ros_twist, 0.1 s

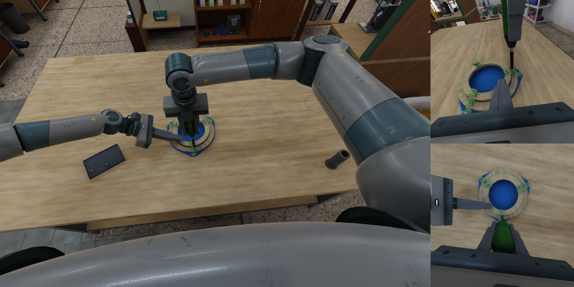R 508 37 149, 2 1 -100, 0 -100 -1, 34. L 550 101 41, 0 -82 -57, -100 0 0, 0. Camera 123 -6 707, 50 -6 -86, -11 -99 0

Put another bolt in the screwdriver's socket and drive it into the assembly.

right_twist: {linear: {x: 0.003, y: -0.001, z: 0.038}, angular: {x: 0.00, y: 0.00, z: 0.00}}
right_gripper: {position: 0.024}
left_twist: {linear: {x: 0.001, y: 0.007, z: 0.021}, angular: {x: 0.00, y: 0.00, z: 0.00}}
left_gripper: {position: 0.000}
